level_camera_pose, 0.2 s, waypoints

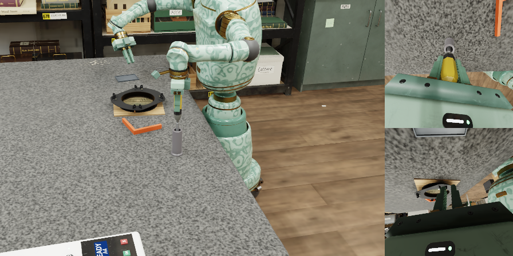R -289 847 2296, 39 77 -50, 79 -1 61, 12. L -28 766 1599, 0 100 0, 3 0 100, 29. Base. Camera 975, 2 47 88, 100 -4 0
R428712824539577450579499561012 L493691650500600500503500600029 B500500500

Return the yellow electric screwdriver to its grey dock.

L493698650500600499503501600019
